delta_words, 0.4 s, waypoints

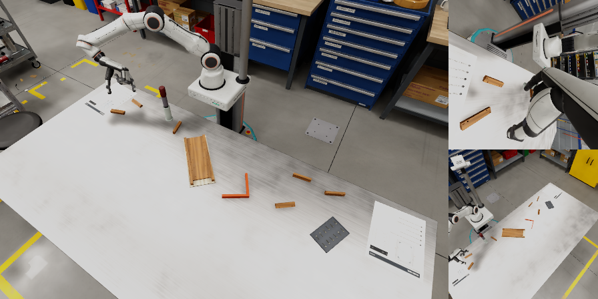R -612 931 1201, 8 82 -57, 94 12 31, 80, tips 21 -2 177, 21 135 178, 9 62 106, -14 57 94, -31 56 84. Base. Camera 1847, 0 78 63, 100 0 0

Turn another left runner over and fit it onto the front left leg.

R left 50 down 73 near 16 tipnear 13 cw 24 tipright 7t500500500i500499500m500500499r500500499l500500500 B500500500
